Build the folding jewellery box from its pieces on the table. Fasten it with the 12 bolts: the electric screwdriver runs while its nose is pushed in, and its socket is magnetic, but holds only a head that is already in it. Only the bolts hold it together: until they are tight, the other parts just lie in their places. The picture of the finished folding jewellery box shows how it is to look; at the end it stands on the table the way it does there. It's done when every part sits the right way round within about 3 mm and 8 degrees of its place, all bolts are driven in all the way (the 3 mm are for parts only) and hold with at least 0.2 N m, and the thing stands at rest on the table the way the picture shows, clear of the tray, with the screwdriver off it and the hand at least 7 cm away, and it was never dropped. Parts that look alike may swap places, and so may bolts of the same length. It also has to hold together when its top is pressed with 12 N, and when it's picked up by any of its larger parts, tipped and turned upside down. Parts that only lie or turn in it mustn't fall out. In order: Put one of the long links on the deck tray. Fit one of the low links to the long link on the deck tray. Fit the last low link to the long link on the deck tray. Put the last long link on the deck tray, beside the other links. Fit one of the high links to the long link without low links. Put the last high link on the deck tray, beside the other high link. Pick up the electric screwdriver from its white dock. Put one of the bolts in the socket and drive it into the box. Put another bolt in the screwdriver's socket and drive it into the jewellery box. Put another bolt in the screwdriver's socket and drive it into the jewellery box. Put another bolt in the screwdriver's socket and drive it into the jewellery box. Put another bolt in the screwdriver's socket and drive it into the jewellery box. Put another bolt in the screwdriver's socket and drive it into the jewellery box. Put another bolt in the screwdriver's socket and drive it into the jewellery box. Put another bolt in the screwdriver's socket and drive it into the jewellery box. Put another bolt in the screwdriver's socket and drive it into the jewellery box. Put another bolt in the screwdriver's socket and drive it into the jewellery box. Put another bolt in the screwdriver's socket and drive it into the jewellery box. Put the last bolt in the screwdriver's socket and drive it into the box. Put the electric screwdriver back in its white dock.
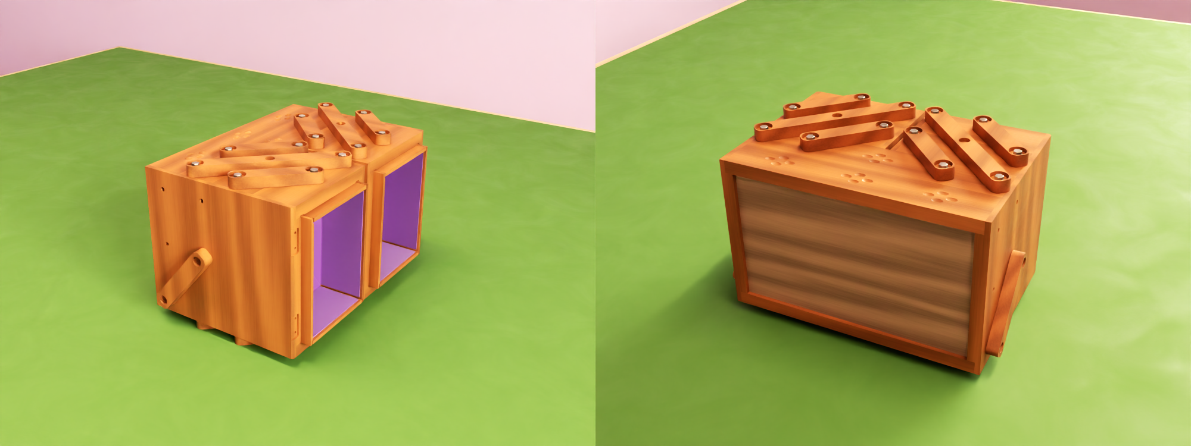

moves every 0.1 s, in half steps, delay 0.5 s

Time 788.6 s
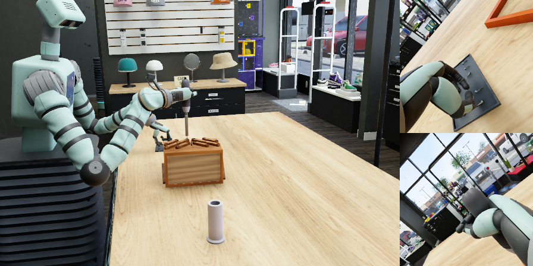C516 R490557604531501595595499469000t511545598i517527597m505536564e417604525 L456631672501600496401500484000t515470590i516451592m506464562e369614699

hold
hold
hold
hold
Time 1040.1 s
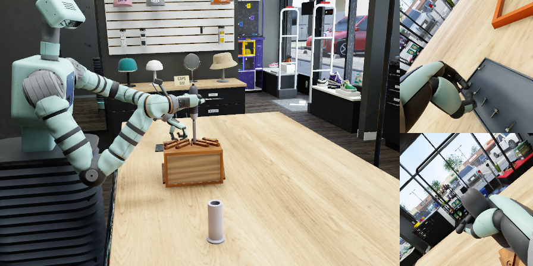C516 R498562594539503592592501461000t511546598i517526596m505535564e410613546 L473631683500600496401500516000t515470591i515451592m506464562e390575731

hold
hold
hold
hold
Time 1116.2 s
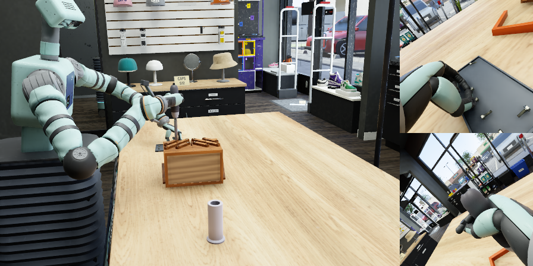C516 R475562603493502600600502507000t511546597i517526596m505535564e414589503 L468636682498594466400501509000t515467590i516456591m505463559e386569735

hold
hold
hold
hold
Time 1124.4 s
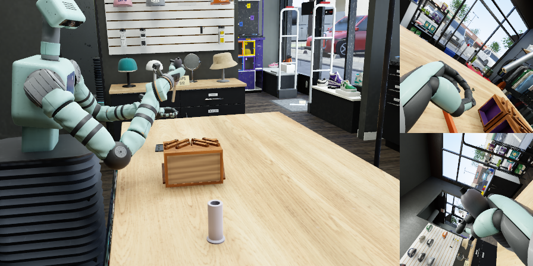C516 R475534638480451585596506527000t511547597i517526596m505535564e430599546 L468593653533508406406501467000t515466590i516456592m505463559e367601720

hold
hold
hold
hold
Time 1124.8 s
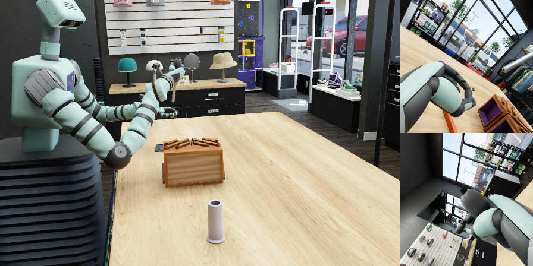C516 R475534638480451585596506527000t511547597i517526596m505535564e430599546 L468593653533508406406501467000t515466590i516456592m505463559e367601720

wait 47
R495500497502496498500
R493508495506494497500
R489516492509490495500
R484524490513486490500
R486530488515486490500
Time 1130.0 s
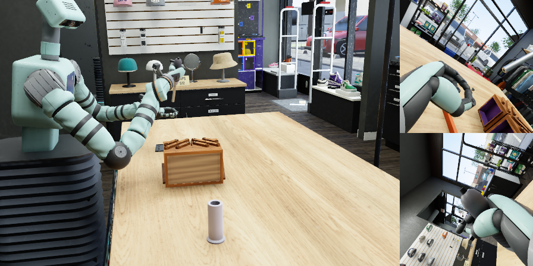C516 R475534638480451585596506527000t511547597i517526596m505535564e430599546 L468593653533508406406501467000t515466590i516456591m505463559e367601720

R488532488515486490500
R489530492511488490500
R490528498509490493500
R489522506
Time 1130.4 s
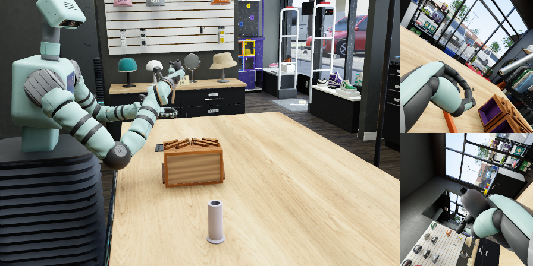C516 R473537637473447580594501533000t511547597i517526596m505535564e432595537 L468593653533508406406501467000t515466590i516456591m505463559e367601720

R491516509502496498500
R493508507
hold
hold
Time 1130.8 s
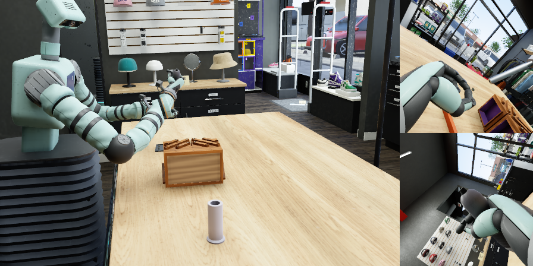C516 R470544635462442572591491541000t511547597i517526596m505535564e436587530 L468593653533508406406501467000t515466590i516456591m505463559e367601720

hold
R498496498
hold
hold
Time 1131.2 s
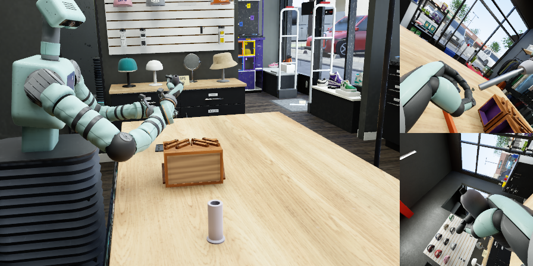C516 R469548636459441570590489543000t511547597i517526596m505535564e437587531 L468593653533508406406501467000t515466590i516456591m505463559e367601720

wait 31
Lt501498499
hold
hold
hold
hold
hold
hold
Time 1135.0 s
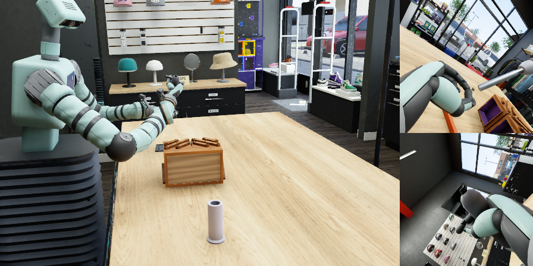C516 R469548636459441570590489543000t511547597i517526596m505535564e437587531 L468593653533508406406501467000t515466590i516456591m505463559e367601720

Ri502492495
hold
Ri502492494
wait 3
Ri501493495
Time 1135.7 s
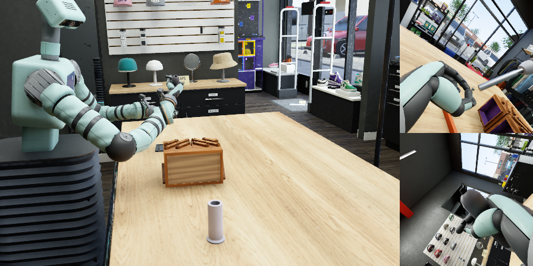C516 R469548636459441570590489543000t511547597i517526597m505535564e437587531 L468593653533508406406501467000t515466590i516456591m505463559e367601720

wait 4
R498496500500504502500
R503496504497510507500
R505496503497514509500
R500498502499510506500
R496500503
R496500503
R496500503
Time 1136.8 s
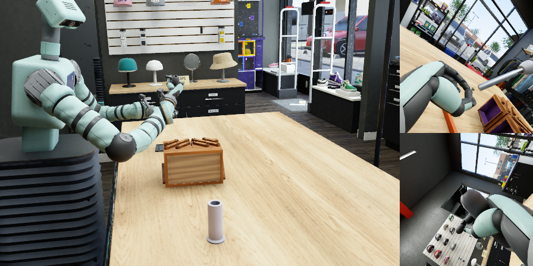C516 R469548636462440571591491541000t511547597i517525596m505535564e435590532 L468593653533508406406501467000t515466590i516456591m505463559e367601720

R496500503
hold
R498498500
R498498500
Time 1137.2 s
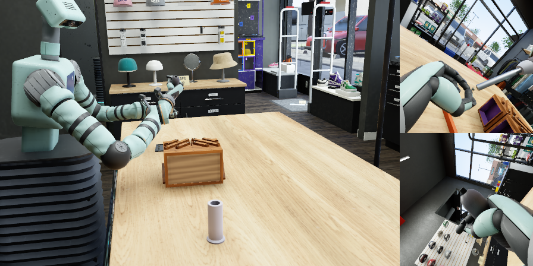C516 R470549638468440573593495536000t511547597i517525596m505535564e431595535 L468593653533508406406501467000t515466590i516456591m505463559e367601720

hold
R498494502
R496494503
R496494503
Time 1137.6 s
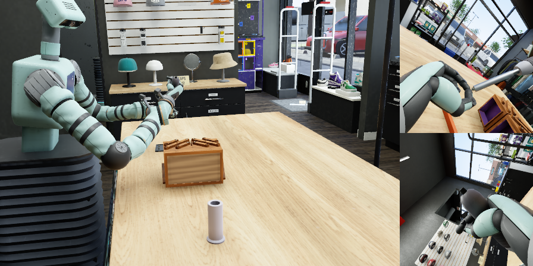C516 R470549638468440573593495536000t511547597i517525596m505535564e431595535 L468593653533508406406501467000t515466590i516456591m505463559e367601720

R496494501
R494496499
Lt500498499
R493496497
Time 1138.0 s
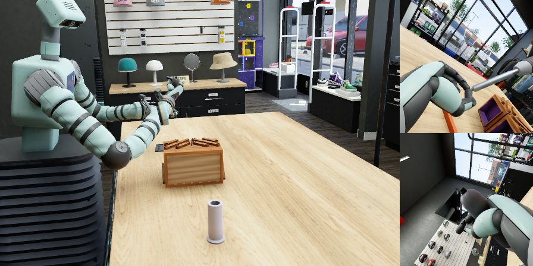C516 R470549639468440573593495536000t511547597i517525596m505535564e431595536 L468593653533508406406501467000t515466590i516455591m505463559e367601720

R495496497500496498500
R495498497501492494500
R498498498499492494500
R501494504495496497500 Li500501500
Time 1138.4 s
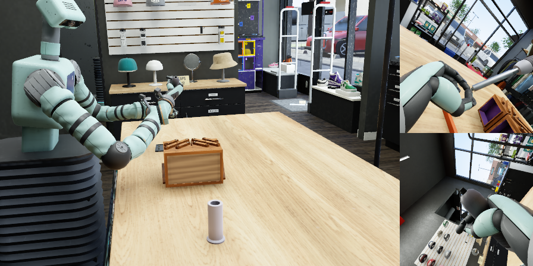C516 R470549639468440573593495536000t511547597i517525596m505535564e431596536 L468593653533508406406501467000t515466590i516455591m505463559e367601720

R499490510492504501500
R498490514491510505500
R498488514489514508500
R500490512491512505500
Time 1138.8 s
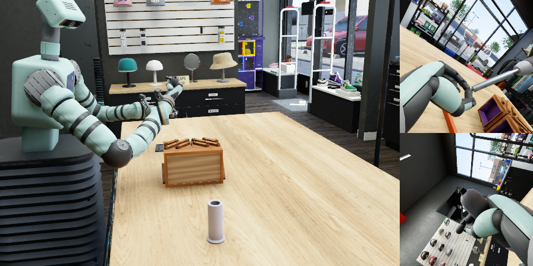C516 R469550639464441572592492539000t511547597i517525596m505535564e434591534 L468593653533508406406501467000t515466590i516455591m505463559e367601720

R497494507494502501500
R496496503495496497500
R496498501497494496500
R494496501499494496500
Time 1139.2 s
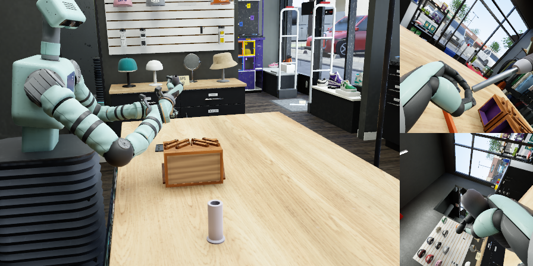C516 R470549642468444577593497536000t511547597i517525596m505535564e430598539 L468593653533508406406501467000t515466590i516455592m505463559e367601720

R496496499
R496496499500498498500
R497494496
hold
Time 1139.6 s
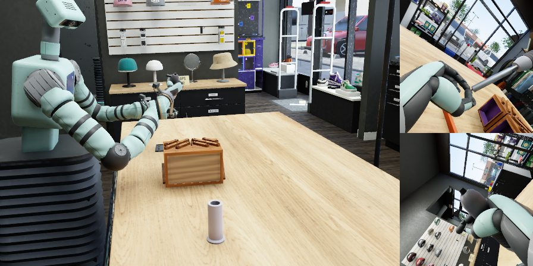C516 R470548643469448580594498535000t511547597i517525596m505535564e431596539 L468593653533508406406501467000t515466590i516455592m505463559e367601720

R497490494
R499488492
R501486492
R501484492
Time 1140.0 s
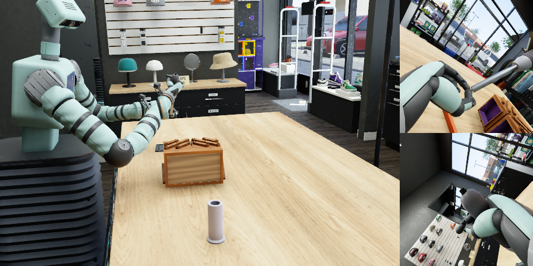C516 R469549643467449579593497537000t511547597i517525596m505535564e433594537 L468593653533508406406501467000t515466590i516455592m505463559e367601720

R499484490
R499486492 Li500502499
hold
R498494498
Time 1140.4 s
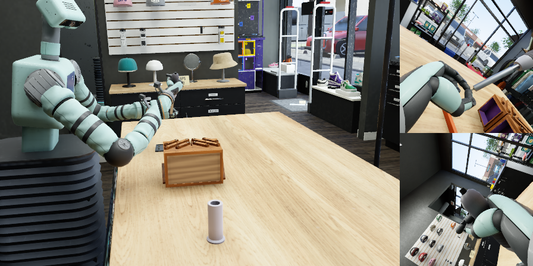C516 R470547642467448579593497537000t511547597i517525596m505535564e434593536 L468593653533508406406501467000t515466590i516455592m505463559e367601720

hold
hold
hold
hold
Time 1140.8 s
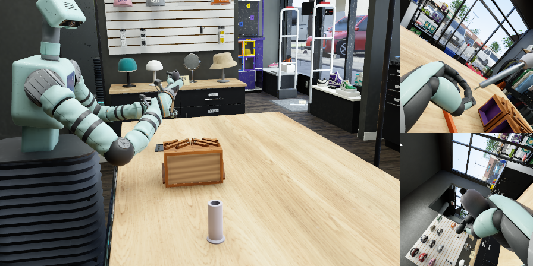C516 R470545641467449579593497537000t511547597i517525596m505535564e434592535 L468593653533508406406501467000t515465590i516456592m505463559e367601720

hold
hold
hold
hold
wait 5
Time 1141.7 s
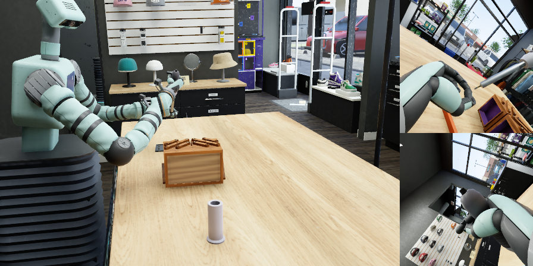C516 R470545641467449579593497537000t511547597i517525596m505535564e434592535 L468593653533508406406501467000t515465590i516456592m505463558e367601720

hold
hold
hold
hold
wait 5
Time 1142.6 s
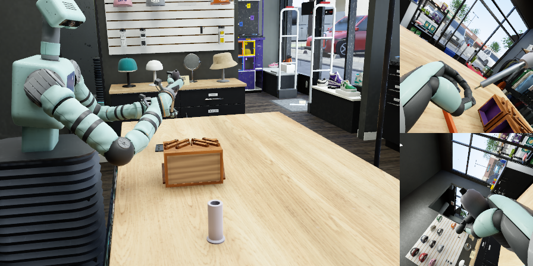C516 R470545641467449579593497537000t511547597i517525596m505535564e434592535 L468593653533508406406501467000t515465590i516456592m505463558e367601720

hold
hold
hold
hold
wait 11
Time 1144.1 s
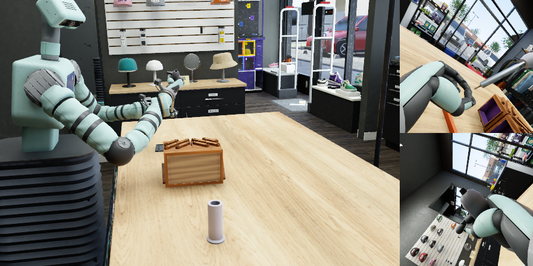C516 R470545641467448579593497537000t511547597i517525596m505535564e434592535 L468593653533508406406501467000t515465590i516456592m505463558e367601720

hold
hold
hold
hold
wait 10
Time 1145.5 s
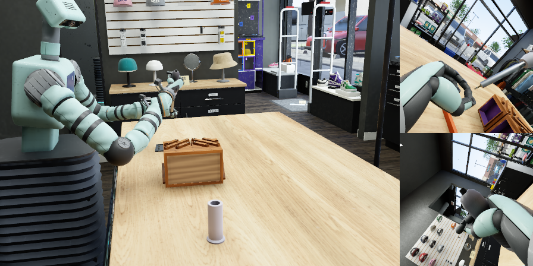C516 R470545641467449579593497537000t511547597i517525596m505535564e434592535 L468593653533508406406501467000t515465590i516456592m505463558e367601720

hold
hold
hold
hold
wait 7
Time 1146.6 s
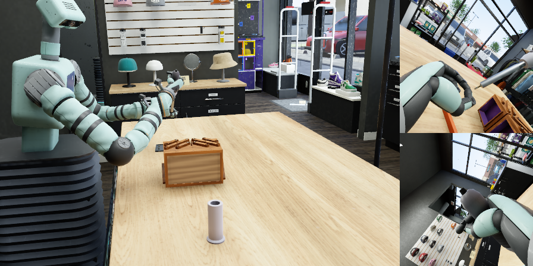C516 R470545641467448579593497537000t511547597i517525596m505535564e434592535 L468593653533508406406501467000t515465590i516456592m505463558e367601720

hold
hold
hold
hold
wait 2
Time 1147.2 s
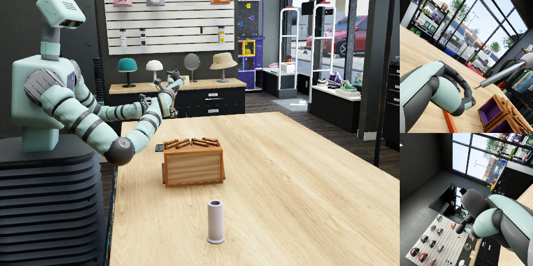C516 R470545641467448579593497537000t511547597i517525596m505535564e434592535 L468593653533508406406501467000t515465590i516456592m505463558e367601720

Rt508513493
hold
hold
hold
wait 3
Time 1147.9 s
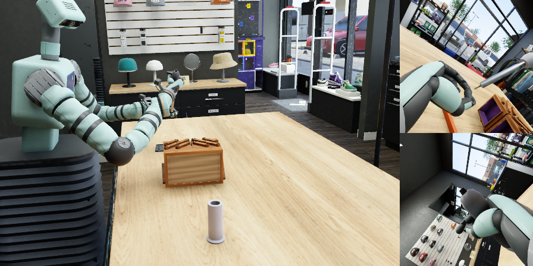C516 R470545641467449579593497537000t511547597i517525596m505535564e434592535 L468593653533508406406501467000t515465590i516456592m505463558e367601720

hold
hold
hold
hold
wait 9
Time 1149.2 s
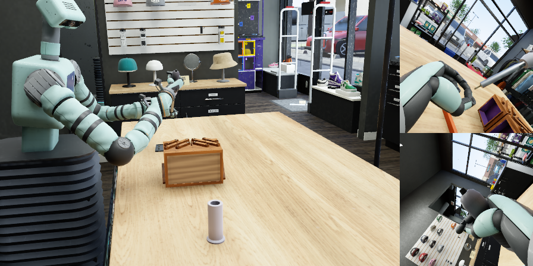C516 R470545641467449579593497537000t511547597i517525596m505535564e434592535 L468593653533508406406501467000t515465590i516456592m505463558e367601720

hold
hold
hold
hold
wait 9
